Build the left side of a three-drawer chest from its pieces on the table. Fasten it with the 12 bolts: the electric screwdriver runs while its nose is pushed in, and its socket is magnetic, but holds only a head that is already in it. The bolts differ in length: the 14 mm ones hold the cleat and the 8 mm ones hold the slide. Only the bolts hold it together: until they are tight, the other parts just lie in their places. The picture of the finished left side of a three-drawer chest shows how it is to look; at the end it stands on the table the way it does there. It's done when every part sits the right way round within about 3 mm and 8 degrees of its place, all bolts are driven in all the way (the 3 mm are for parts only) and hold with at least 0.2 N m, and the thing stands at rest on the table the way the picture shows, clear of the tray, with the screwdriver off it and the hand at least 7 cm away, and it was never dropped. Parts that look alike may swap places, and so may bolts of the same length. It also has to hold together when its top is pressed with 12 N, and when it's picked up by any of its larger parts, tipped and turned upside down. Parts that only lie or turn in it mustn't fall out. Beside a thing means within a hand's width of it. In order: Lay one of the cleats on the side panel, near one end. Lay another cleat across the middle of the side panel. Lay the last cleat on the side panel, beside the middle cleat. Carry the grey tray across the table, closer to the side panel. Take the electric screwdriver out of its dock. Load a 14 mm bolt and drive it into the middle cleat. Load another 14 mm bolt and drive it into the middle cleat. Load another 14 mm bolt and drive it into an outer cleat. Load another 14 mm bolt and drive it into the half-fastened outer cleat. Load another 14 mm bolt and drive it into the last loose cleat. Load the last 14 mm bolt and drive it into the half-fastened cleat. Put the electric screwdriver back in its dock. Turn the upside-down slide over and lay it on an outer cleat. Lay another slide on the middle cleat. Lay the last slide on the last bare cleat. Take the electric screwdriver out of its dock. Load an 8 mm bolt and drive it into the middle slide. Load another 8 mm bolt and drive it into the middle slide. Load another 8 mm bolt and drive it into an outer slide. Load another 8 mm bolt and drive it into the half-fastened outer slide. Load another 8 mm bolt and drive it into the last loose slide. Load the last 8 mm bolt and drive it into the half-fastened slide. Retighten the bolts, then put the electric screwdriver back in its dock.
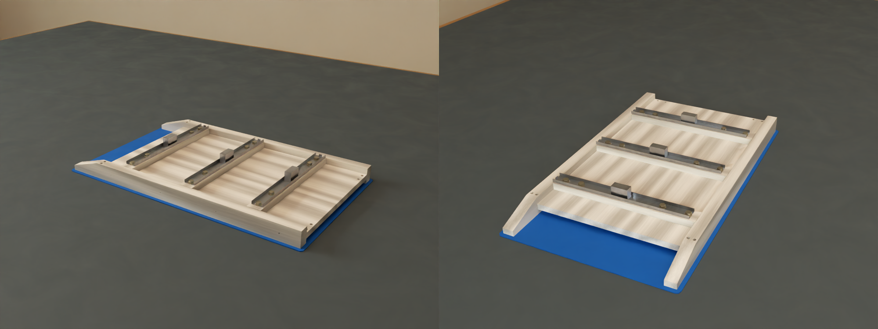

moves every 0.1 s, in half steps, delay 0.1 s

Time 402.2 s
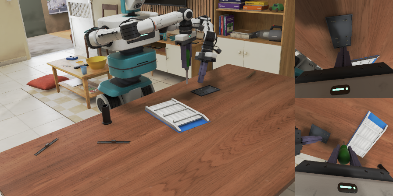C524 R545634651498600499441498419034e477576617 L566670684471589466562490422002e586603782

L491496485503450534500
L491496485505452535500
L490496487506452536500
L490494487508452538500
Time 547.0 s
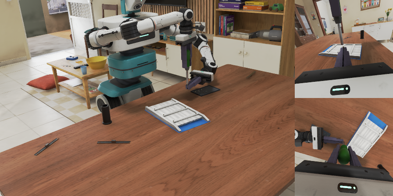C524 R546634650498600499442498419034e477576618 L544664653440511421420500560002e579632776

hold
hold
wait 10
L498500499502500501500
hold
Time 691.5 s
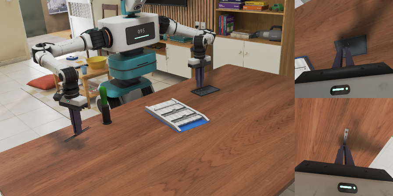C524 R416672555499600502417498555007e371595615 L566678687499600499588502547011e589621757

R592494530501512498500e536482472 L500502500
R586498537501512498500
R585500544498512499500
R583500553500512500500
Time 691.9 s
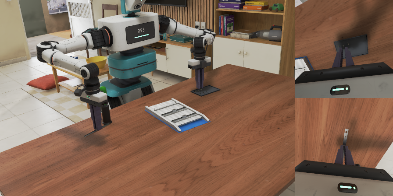C524 R437671561499600502422498563007e380592608 L566679687499600498588502547011e589621757

R581498556501512498500e536486478
R579498558501510498500 Le503502497
R578498559501510498500e546486479
R578496559501510498500
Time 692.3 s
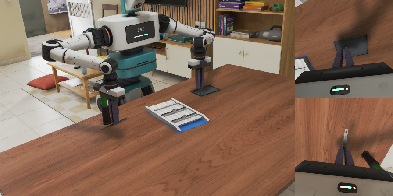C524 R455671573499600501428498569007e388590603 L566679687499600498588502547011e589621757

R578492562498510499500
R575502567500510500500
R573502568501510498500
R572494570501508498500e567484485
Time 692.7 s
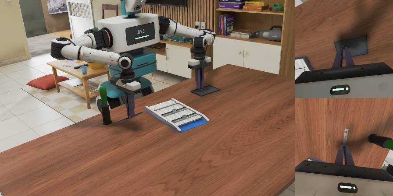C524 R472670587499600501434499575007e401587598 L566679687499600498588502547011e589622757

R569492573501508498500
R567494576501508498500
R563496578501508498500
R563494578500506500500
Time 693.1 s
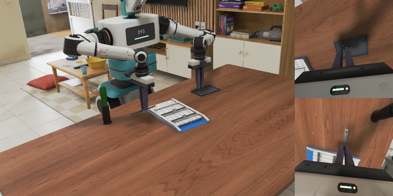C524 R487669604499600501439499579007e416584595 L566679687499600498588502547011e589622757

R564492576500506500500e584486502
R566494578501508498500
R563498575501508498500
R551506563501506498500
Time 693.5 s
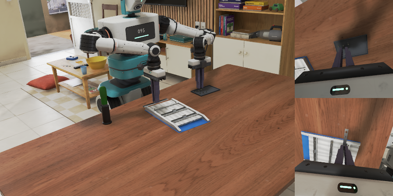C524 R501668621499600501443499582007e435582596 L566679687499600498588502547011e589621757

R539516547501504498500
R523532529
R511540515e523514506
R505534504
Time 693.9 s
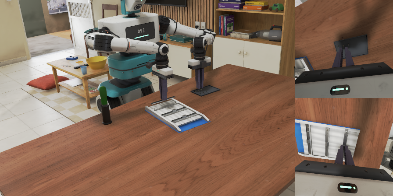C524 R510672632499600501446498584007e448584598 L566679687499600498588502547011e589621757

R502522501
R498510499
hold
hold
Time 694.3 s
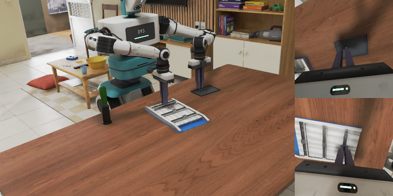C524 R511677633500600502446499584007e450586599 L566679687499600498588502547011e589621757

hold
R500500500
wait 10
R502502501
R503506500
R503506500
R502504501
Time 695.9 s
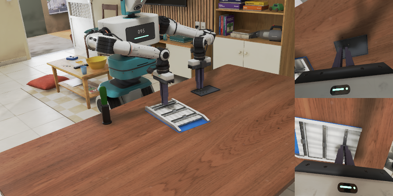C524 R511678633500600502446499584007e450586599 L566679687499600498588502547011e589621757

R500504500
R500504500
R500504500
hold
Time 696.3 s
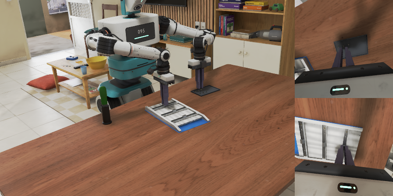C524 R511679633500600501446499584007e450587599 L566679687499600498588502547011e589621757

R500506497
hold
R500506500
R502506504
R499506504
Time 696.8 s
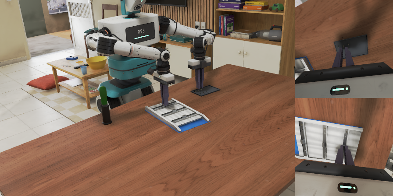C524 R511679632500600502446499584007e450587599 L566679687499600498588502547011e589621757

R497506503
R496506502
R494506501
R494506498
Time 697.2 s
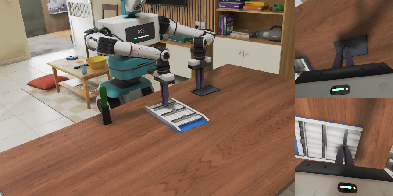C524 R511679633500600501446499584007e451587599 L566679687499600498588502547011e589621757

hold
hold
R503500500
hold
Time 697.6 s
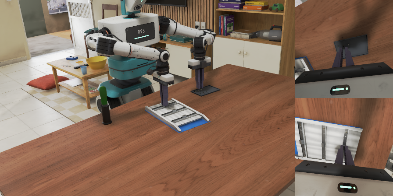C524 R511679633500600502446499584007e450587599 L566679687499600498588502547011e589621757

hold
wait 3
R501502498
R504502495
R507504495
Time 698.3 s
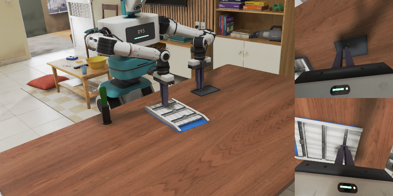C524 R511679633500600502446498584007e450587599 L566679687499600498588502547011e589621757

R507504498498500499500
R507504501
R505504504
R502504504
